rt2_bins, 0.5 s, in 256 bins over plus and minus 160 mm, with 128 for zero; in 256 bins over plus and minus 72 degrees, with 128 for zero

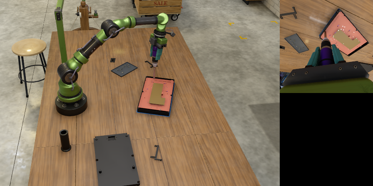R 482 173 947, -15 -9 -98, 50 -86 0, 39. Camera 143 -1389 1902, 13 78 -61, 99 -14 3

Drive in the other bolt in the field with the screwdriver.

0 128 128 123 128 128 128 253
